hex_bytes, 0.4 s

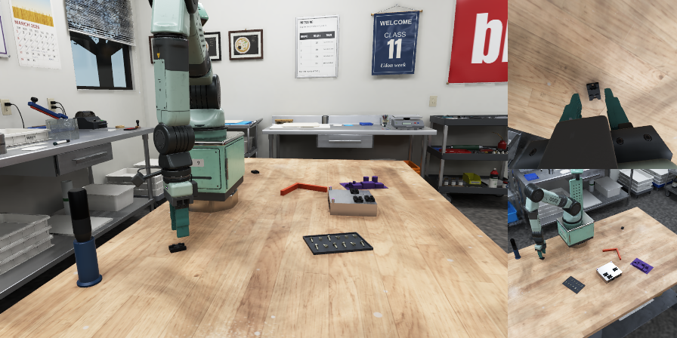R -189 318 773, -1 100 -1, 45 0 -89, 42. Camera 372, 0 22 98, 100 2 0

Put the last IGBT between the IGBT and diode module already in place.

79880095380481F84E8C4
